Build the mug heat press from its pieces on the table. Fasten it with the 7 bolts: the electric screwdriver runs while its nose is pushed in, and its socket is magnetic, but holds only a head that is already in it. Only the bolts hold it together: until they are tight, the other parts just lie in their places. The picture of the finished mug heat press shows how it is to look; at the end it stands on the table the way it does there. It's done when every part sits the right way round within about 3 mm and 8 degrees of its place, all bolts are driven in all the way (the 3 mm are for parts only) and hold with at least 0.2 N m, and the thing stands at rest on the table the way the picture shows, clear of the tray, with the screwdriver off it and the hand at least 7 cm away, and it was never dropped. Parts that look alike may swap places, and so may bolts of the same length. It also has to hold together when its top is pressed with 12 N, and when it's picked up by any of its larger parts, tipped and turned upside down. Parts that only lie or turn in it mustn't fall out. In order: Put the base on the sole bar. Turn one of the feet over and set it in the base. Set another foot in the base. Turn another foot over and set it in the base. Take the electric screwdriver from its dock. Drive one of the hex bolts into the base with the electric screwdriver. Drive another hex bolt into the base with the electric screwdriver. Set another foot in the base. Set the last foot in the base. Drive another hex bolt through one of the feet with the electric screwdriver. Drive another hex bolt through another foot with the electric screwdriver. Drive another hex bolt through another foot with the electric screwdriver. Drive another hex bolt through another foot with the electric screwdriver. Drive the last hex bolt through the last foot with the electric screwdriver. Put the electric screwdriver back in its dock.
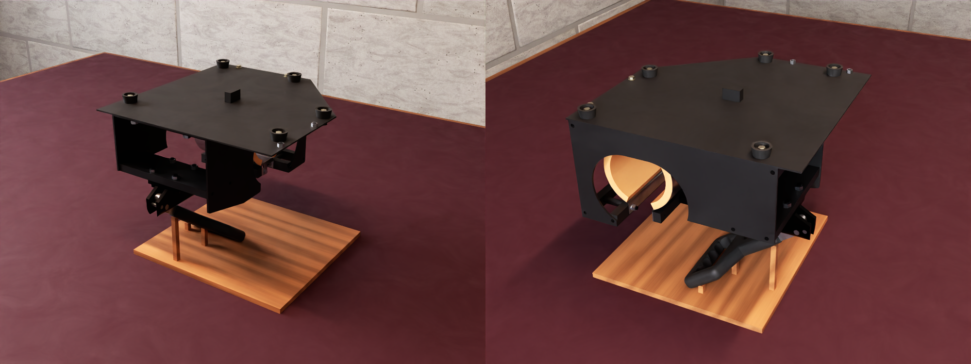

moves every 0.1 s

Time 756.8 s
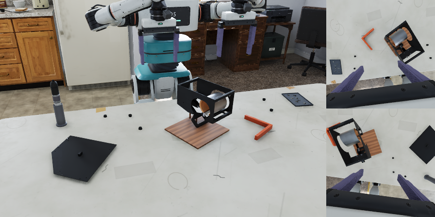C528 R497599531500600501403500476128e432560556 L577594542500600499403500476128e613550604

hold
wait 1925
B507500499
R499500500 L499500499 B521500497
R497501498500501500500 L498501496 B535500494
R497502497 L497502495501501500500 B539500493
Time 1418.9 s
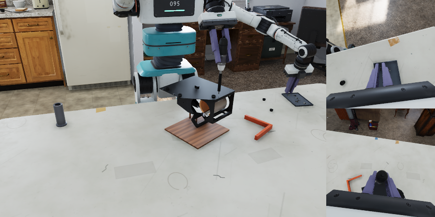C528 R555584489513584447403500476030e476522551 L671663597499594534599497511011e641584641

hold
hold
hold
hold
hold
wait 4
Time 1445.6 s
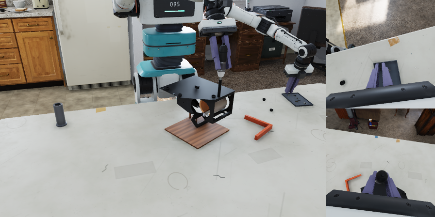C528 R555590489513584447403500476030e476524550 L671663597499594534599497511011e641584642

R500490500
R500493500
R500494500
R500494501
R499494501
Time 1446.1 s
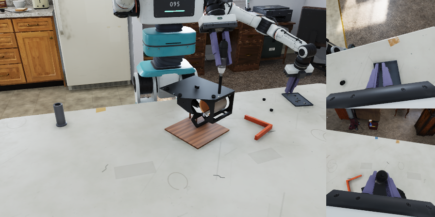C528 R555587489513584447403500476030e476523550 L671663597499594534599497511011e641584642

R499496500
R500498500 L500500500
hold
hold
hold
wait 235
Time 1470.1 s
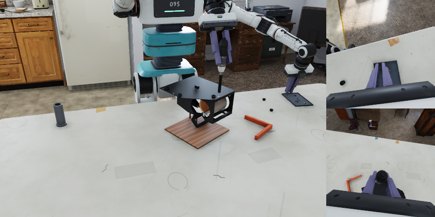C528 R555586489513584447403500476030e476522551 L671663597499594534599497511011e641584642

L499501501
L499502501
L500502500
L500504500
L499505500
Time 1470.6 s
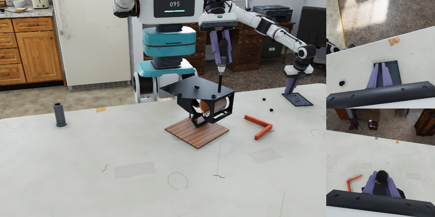C528 R555586489513584447403500476030e476522551 L671665597499594534599497511011e641585641

L499505501
L500503501
L500502500
L499502500
hold
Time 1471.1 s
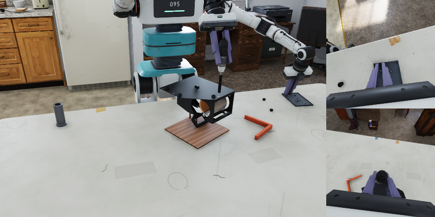C528 R555586489513584447403500476030e476522551 L671666598499594534599497511011e640586641

hold
L500500500500500500489
hold
hold
hold
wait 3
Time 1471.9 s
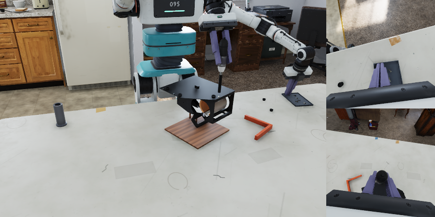C528 R555586489513584447403500476030e476522551 L671666598499594534599497511002e640586641

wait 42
R500497500 L500497500
R500494500 L500492500
R500489502 L499486499500501500500
R500484506500499499500e497489504 L496481498499503500500
R499480513499498498500 L490477495496506500500
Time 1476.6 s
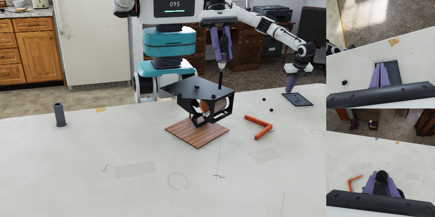C528 R555581490514584447403501476030e475520552 L670661597500594533600497509002e641583643

R497479522499498497500 L478474490493512500500
R496480531499496495500 L468474486490520501500
R496483538498493492500 L462478483487527503500
R495487541497491489500e459482504 L459482482485531505500
R494493542497488487500 L461485482485534508500
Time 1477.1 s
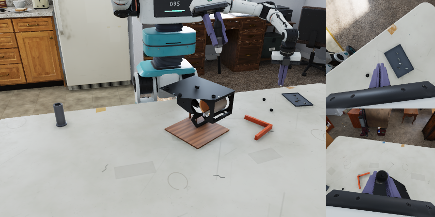C528 R553572507530578446407512466030e459510554 L653648590508599511595496468002e645563655

R493499542497486486500 L463487481485535510500
R494505540497484484500e452506498 L463488479486534512500e498462504
R497509540497483484500 L462488479487534513500
R500513541497483485500 L459488477489534514500
R504517538497484487500 L456488475491531514500
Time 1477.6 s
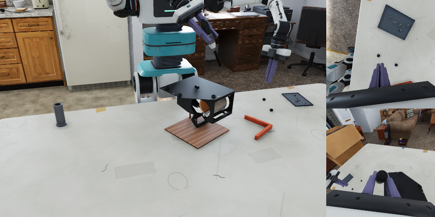C528 R551575530566560455428533439030e435515552 L631641579484598489556499417002e645549657

R510522532497486489500 L455488474494527513500
R515526526498489491500 L454489474496524511500
R518528520499492494500 L452491475498519509500
R518527515499494496500e516533487 L452492473499514507500
R516523509499496497500 L453494470499510505500
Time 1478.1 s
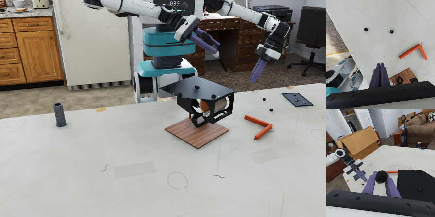C528 R559589543582547467447540426030e436537542 L606635564461592493517500402002e642581643

R512520505 L457494470499507503500
R510515503 L463493474499504502500
R508511502 L470493479499503502500
R507508502 L479495485
R505506500 L488496491
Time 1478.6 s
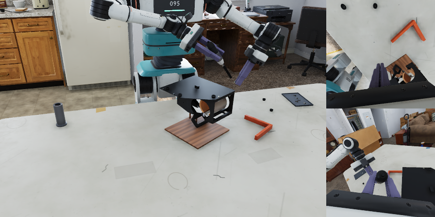C528 R565598545583546469448541425030e442546540 L587632551457590496509500400002e634591624

L495498496
R500500501
hold
hold
hold
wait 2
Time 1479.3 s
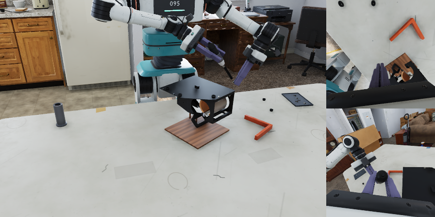C528 R565598545583547469448541425030e443547540 L586632550457590496509500400002e634592623

R500500500499499499500
hold
R499500500500500500500
hold
hold
hold
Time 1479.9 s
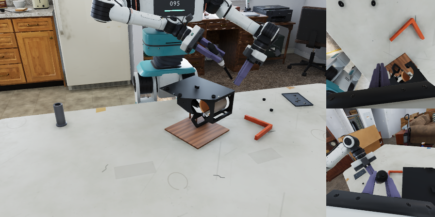C528 R565599545583546469449540424030e442548540 L586632550457590496509500400002e634592623

R500499500
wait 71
R501502500
R502505500e504502500
R503506500
R503505500
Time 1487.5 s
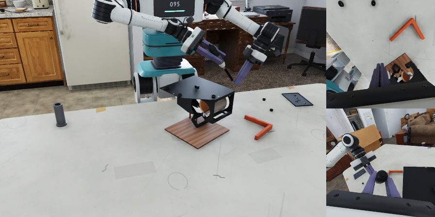C528 R566601545583546469449540424030e443548540 L586632550457590496509500400002e634592623

R503504500 L500499500
R503503500
R502502500
R501501500
hold
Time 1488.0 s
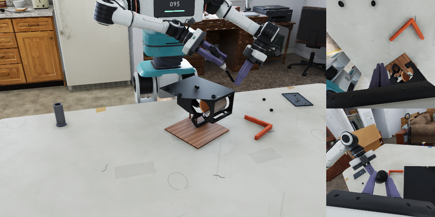C528 R567602545583546469449541424030e445550539 L586632550457590496509500400002e634592623

hold
R501500500
R501500499
R501500500497497500500 L499499501
R502500500495494499500
R501500500494492499500
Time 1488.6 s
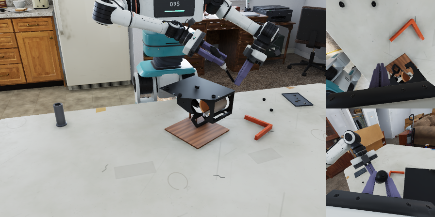C528 R568602545585545473455538419030e444550539 L586632551457590496509499400002e634592623

R501499500494493499500
R501499500495496499500
hold
hold
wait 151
L499501500500501500515
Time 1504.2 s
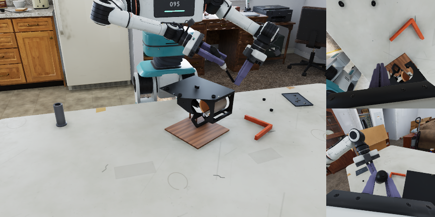C528 R568602546587543476460534415030e442550540 L586631550457590495509499400002e634592623

L499501500500501500509
L500500501
hold
hold
L500500500
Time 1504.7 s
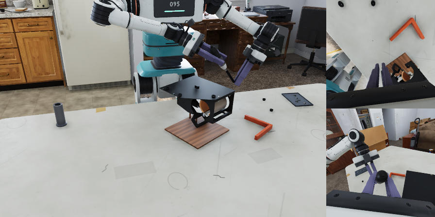C528 R568602545587543475459533415030e442551540 L586632551457590496508499400011e634592623

hold
R498496500 L502497500
R495491500 L504493500
R492487499501500501500e493481503 L508491501
R491484498501501502500 L513491501500500499505e505491501
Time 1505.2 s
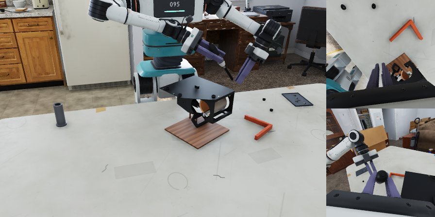C528 R566598545587544475459534415030e440547540 L588629551457590496508499400011e635591623

R492479493502504507500 L520497501501501497500
R494473487503507513500 L528506501501503495508
R499474483503508516500 L529511502500504494500
R504479483502508516500e534426536 L525511502500504492500
R506482482501507514500 L522511501500504491500
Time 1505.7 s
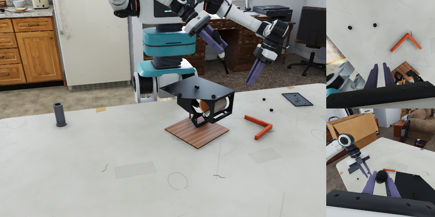C528 R565586537569565468442524423030e449512552 L602632551467594499502500400019e637587624

R505482481500507513500e529464529 L521510501500505490508
R509480474500507515500e525493508 L526514502500507486500
R515478464500507518500 L534520501499510479500
R515482458500505517500 L539525501498513476500
R510486455499503511500 L539528502497513476500
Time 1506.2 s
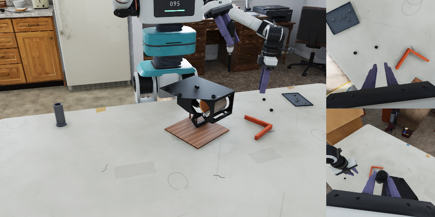C528 R571576519542582462429505430030e468507558 L620643552501600500484500401027e637586624

R503493454499501506500 L537529503496511479500
R498502458499501503500 L534528501496508484500
R497511468499501501500 L529527501498505489500
R498519479499501501500 L522525502499503494500
R498520489 L514521502499502497500
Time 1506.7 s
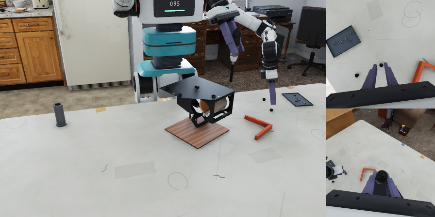C528 R570581502537584462428500431030e474517552 L635658553523597494472501404027e638587629

R499516496499500500500e502504499 L506516501
R499509499 L501510500
R500503500 L499505500
hold
L500500500
hold
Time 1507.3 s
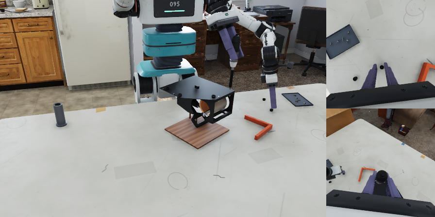C528 R570585501537584461428500431030e475519552 L636662553524597494472501404027e638589630

hold
hold
hold
hold
hold
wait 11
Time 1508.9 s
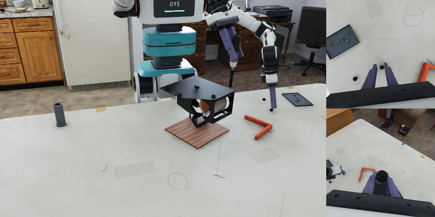C528 R570585501537584461428500431030e475519552 L636662553524597494472501404027e638589630

hold
hold
hold
hold
hold
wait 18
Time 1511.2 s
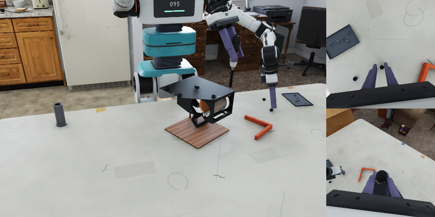C528 R570585501537584461428500431030e475519552 L636662553524597494472501404027e638589630

hold
hold
hold
hold
hold
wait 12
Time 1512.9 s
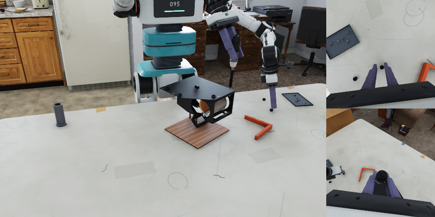C528 R570585501537584461428500431030e475519552 L636662553524597494472501404027e638589630

hold
hold
hold
hold
hold
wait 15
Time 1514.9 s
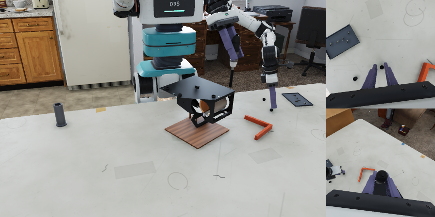C528 R570585501537584461428500431030e475519552 L636662553524597494472501404027e638589630

hold
hold
hold
hold
hold
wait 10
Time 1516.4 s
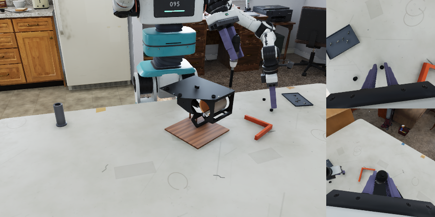C528 R570585501537584461428500431030e475519552 L636662553524597494472501404027e638589630

hold
hold
hold
hold
hold
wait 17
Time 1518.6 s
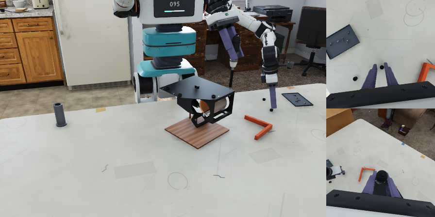C528 R570585501537584461428500431030e475519552 L636662553524597494472501404027e638589630

hold
hold
hold
hold
hold
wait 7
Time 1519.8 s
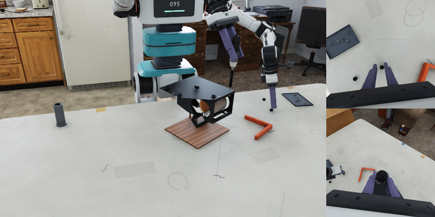C528 R570585501537584461428500431030e475519552 L636662553524597494472501404027e638589630

hold
hold
hold
R501501501
R501503501
R501504501
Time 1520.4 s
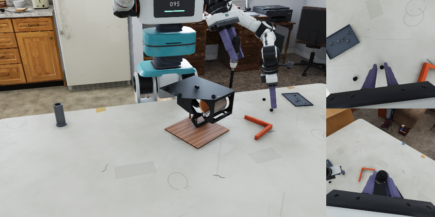C528 R571586501537584461428500431030e475519552 L636662553524597494472501404027e638589630

R501503502
R500503502
R500503501
R500502500
R501501500
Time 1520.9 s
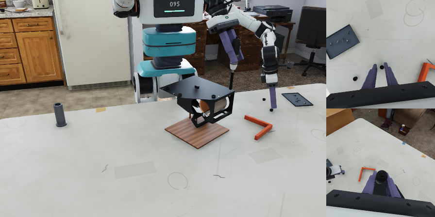C528 R571588502537584461428500431030e475520552 L636662553524597494472501404027e638589630

R500501501
R499502501
R499502501
hold
hold
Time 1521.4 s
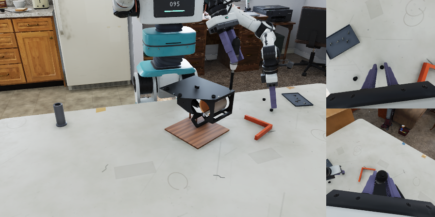C528 R571588502538584460428500431030e475520552 L636662553524597494472501404027e638589630

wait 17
R500501500
R500499500
R499498500
R499497500
hold
